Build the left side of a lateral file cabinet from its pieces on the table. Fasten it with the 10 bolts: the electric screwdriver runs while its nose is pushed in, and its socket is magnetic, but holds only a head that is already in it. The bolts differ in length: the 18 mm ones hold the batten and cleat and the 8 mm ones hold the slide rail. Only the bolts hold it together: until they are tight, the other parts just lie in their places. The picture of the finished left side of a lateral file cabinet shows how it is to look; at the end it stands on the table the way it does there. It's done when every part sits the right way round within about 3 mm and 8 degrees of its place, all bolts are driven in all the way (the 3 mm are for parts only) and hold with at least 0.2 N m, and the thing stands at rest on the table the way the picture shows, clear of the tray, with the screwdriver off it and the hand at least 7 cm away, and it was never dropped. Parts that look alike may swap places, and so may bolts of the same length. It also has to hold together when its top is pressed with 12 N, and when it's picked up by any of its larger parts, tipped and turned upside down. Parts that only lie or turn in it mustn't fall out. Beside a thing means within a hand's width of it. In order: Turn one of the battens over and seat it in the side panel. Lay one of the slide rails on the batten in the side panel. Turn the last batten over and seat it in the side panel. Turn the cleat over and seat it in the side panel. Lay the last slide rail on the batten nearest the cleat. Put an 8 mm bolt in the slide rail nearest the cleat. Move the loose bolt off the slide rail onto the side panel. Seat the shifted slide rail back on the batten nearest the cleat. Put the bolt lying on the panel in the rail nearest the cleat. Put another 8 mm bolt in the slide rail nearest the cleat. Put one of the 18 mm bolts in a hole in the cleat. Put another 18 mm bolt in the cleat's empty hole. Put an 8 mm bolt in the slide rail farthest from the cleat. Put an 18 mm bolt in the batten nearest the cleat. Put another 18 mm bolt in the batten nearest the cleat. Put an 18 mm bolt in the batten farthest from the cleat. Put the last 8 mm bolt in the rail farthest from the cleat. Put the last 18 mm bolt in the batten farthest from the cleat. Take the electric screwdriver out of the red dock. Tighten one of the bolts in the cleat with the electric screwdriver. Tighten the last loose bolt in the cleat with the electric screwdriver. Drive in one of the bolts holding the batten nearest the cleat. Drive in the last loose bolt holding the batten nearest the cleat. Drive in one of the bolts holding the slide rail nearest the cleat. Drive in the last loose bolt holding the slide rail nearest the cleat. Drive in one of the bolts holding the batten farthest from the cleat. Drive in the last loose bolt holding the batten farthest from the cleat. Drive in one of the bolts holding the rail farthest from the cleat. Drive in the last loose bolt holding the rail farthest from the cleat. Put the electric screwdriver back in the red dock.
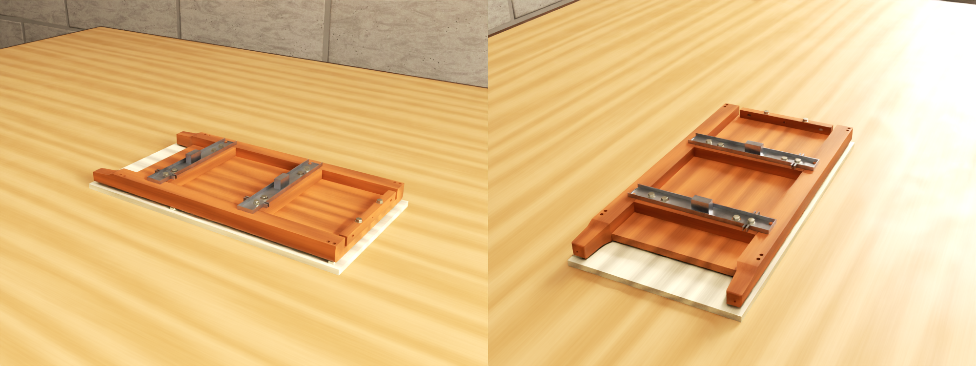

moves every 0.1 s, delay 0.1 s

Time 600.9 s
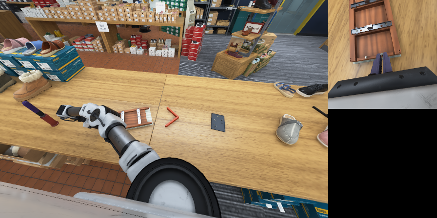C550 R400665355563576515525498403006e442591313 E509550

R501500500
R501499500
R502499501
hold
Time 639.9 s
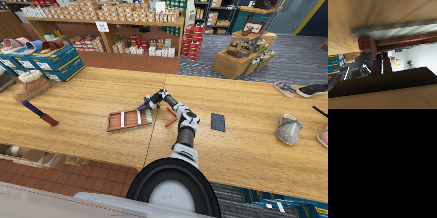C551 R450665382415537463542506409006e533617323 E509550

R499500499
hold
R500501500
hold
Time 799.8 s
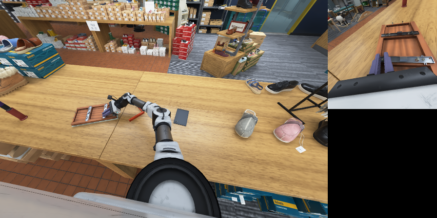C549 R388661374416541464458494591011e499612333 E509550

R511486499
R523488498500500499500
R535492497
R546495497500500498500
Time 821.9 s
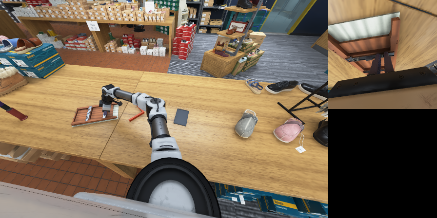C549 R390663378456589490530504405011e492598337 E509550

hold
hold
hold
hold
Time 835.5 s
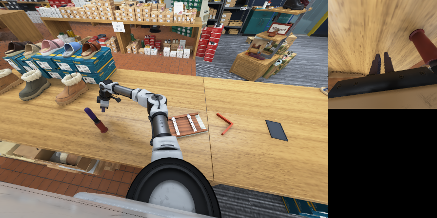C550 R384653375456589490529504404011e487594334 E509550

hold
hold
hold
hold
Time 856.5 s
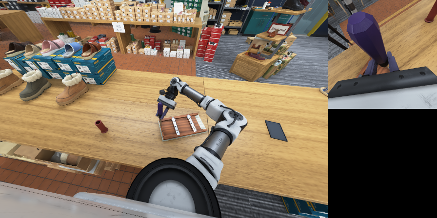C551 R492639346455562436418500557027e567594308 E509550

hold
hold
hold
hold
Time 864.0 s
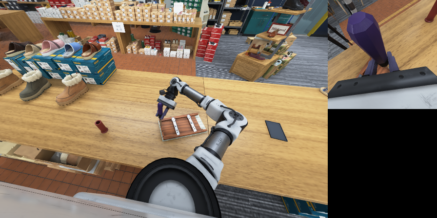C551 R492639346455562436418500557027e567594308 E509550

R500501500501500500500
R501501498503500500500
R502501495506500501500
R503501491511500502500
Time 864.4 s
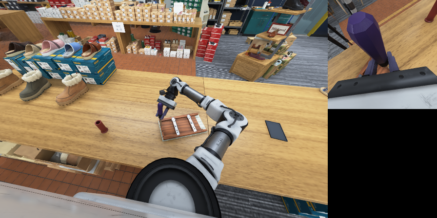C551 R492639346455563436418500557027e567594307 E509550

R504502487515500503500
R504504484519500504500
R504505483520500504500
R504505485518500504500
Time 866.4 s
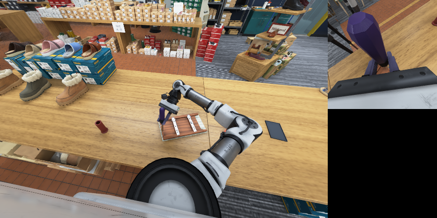C551 R495636335455562436418500558027e575593299 E509550

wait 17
R499500500
hold
R500501500
R500501500
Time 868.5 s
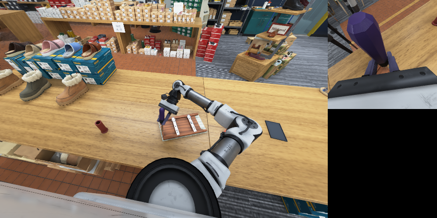C551 R494636334455563436418500558027e575593299 E509550

R500502500
hold
R501501500
R501501500
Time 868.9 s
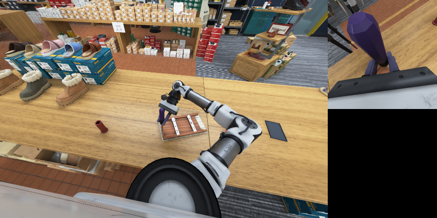C551 R494637334455563436418500558027e575593299 E509550

R501502500
R500503500
R500504500
R500504499
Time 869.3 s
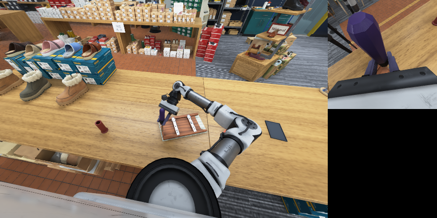C551 R495637335455562436418499558027e575594299 E509550

hold
R500504499
hold
R500503500
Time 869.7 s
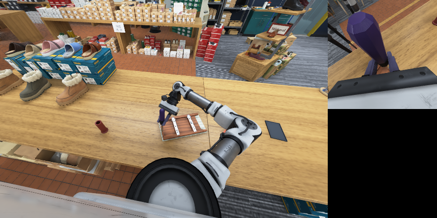C551 R495638334455562436418499558027e575594299 E509550

hold
hold
hold
hold
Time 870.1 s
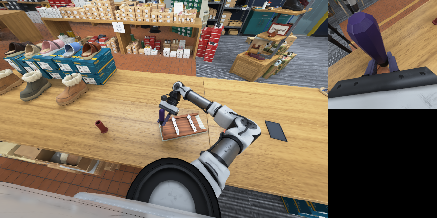C551 R494638335455562436418499558027e574594299 E509550

hold
hold
hold
hold
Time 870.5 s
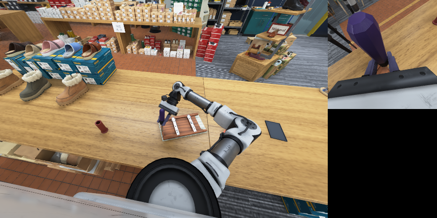C551 R494638335455562436418499558027e574594299 E509550

R500504500
hold
R501504500
hold
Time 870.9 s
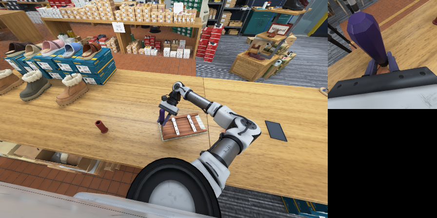C551 R494639335455562436418499558027e574594299 E509550

hold
R500503500
hold
hold
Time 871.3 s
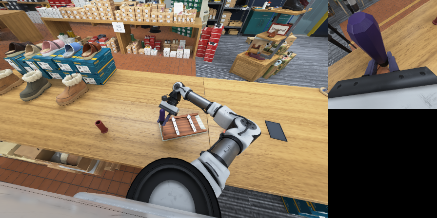C551 R495639335454562436418499558027e574594299 E509550

R500503499
hold
hold
hold
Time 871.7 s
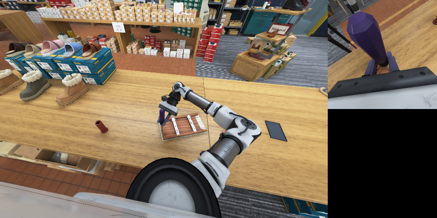C551 R494639335455562436418499558027e574594299 E509550

R500504500
hold
hold
hold
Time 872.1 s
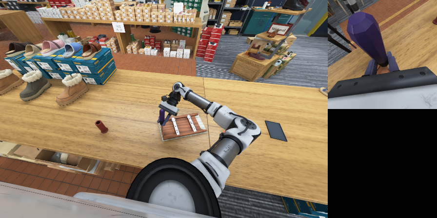C551 R494639335455562436418499558027e574594299 E509550

hold
hold
hold
hold
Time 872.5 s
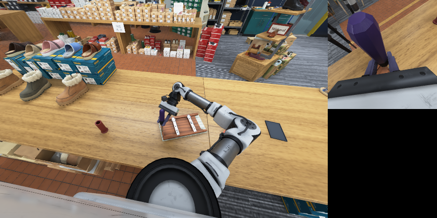C551 R494639335455562436418499558027e574594299 E509550

R500504500
hold
hold
hold
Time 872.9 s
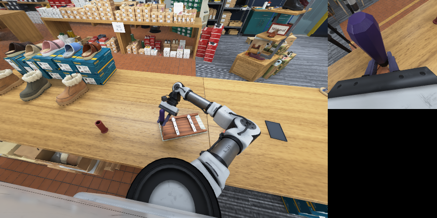C551 R494639335455562436418500558027e574594299 E509550

hold
hold
hold
hold
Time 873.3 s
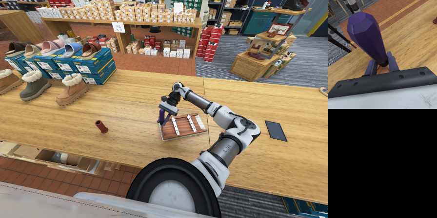C551 R494639335455562436418500558027e574594299 E509550

R500504499
hold
hold
R500503500
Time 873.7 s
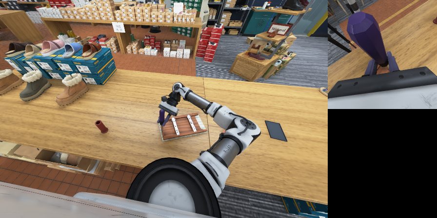C551 R494640335455562436418499558027e574595299 E509550

hold
hold
hold
hold
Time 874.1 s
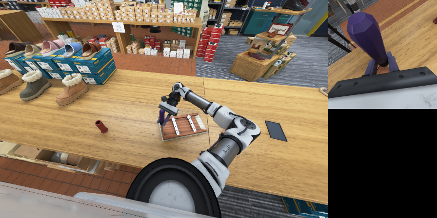C551 R494640335455562436418500558027e574595299 E509550

hold
R500504500
hold
hold
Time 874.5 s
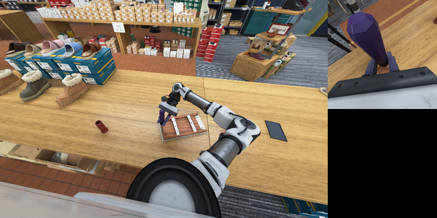C551 R494640335455562436418500558027e574595299 E509550

hold
hold
hold
hold
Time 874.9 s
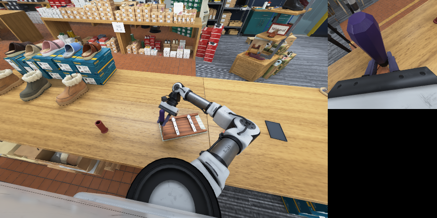C551 R494640335455562436418500558027e574595300 E509550

R501502499
R501500499
R501499499
R500499500
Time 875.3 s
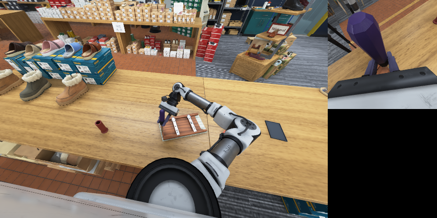C551 R494639335454562436418499558027e574595299 E509550

hold
hold
hold
hold
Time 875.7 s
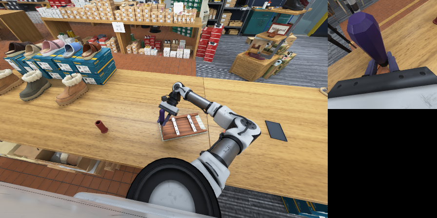C551 R494639334455562436418499558027e574594299 E509550

hold
hold
hold
hold
hold
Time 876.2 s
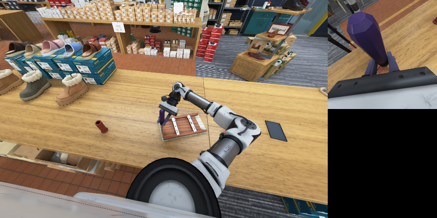C551 R494639334455562436418499558027e574594299 E509550

hold
hold
hold
hold
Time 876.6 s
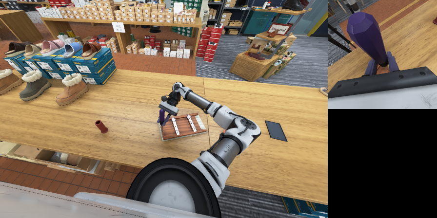C551 R494639334455562436418499558027e574594299 E509550

hold
hold
hold
hold
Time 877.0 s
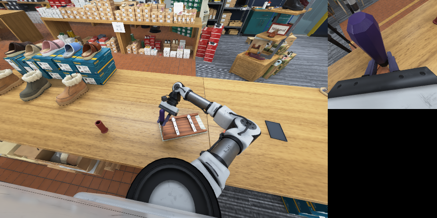C551 R494639334455562436418499558027e574594299 E509550

hold
hold
hold
hold
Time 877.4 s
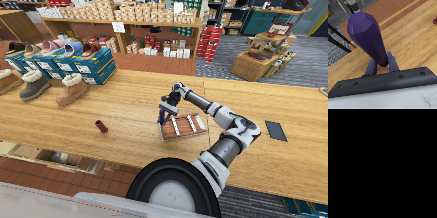C551 R494639334455562436418499558027e574594299 E509550

hold
hold
hold
hold
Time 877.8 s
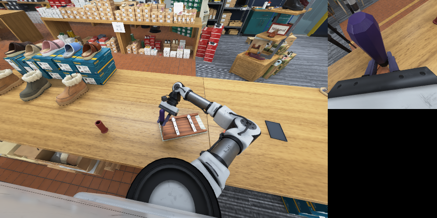C551 R494639334455562436418499558027e574594299 E509550

R501501500499500500500
R503500501499500502500
R507499501499500506500
R512499502499500511500
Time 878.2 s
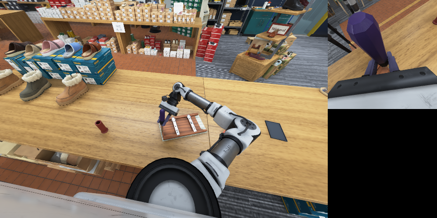C551 R495639335454561436418499558027e574595299 E509550

R516499502499500515500
R519500502499500518500
R520501501499500519500e503517487
R518502501499500517500e503507492
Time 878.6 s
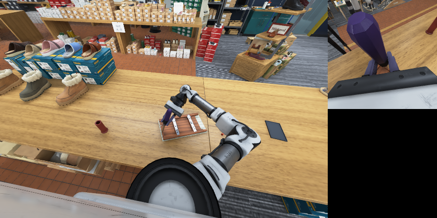C551 R501639335442549435420483558027e576602294 E509550

R514501501499499513500
R509498501499499508500
R506495501500500504500
R503494501
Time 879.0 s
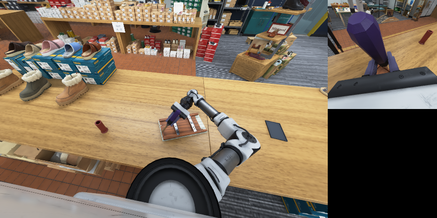C551 R506639336434535434425469558027e577605291 E509550

R502493500500501499500
R504489500499503495500
R508485500499506490500
R513485501499510484500
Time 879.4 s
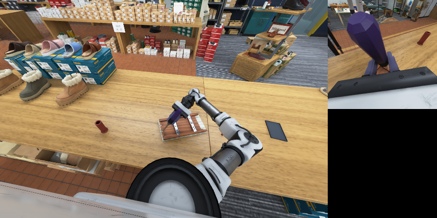C551 R508637336433536435425470560027e578603290 E509550

R517488502498513480500
R519495503498516480500
R518501504499516482500
R515506504499513486500
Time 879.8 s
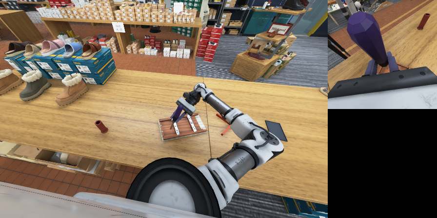C551 R514632337434552446432490573027e584591284 E509550

R510507503500509490500
R506506501500505495500
R502504500500502498500
R500502500
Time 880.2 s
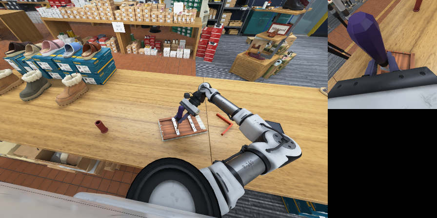C551 R519635338436562455442500582027e587586280 E509550

hold
hold
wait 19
R500501500
R500502499
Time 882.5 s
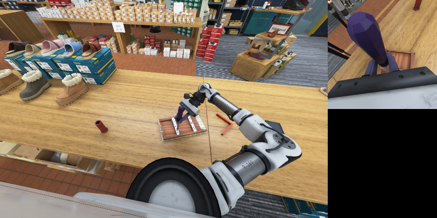C551 R519635338436562455442500582027e587586280 E509550

R500502499
R501502500
R500502501
hold
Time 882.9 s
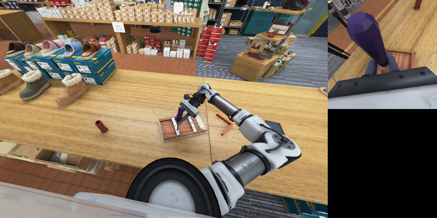C551 R519637338436562455442500582027e587587280 E509550

R500502501
R500503500
R500504500
R500504500
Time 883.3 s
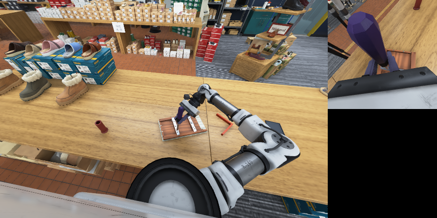C551 R519637338436562455442500582027e586587280 E509550

R501504500
R501504500
R501504500
hold
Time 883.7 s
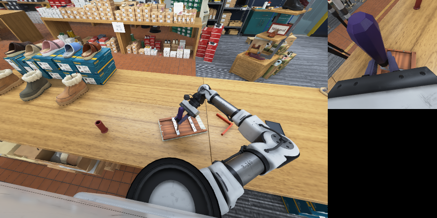C551 R519637338436562455442500582027e586588280 E509550

hold
R500503501
hold
hold
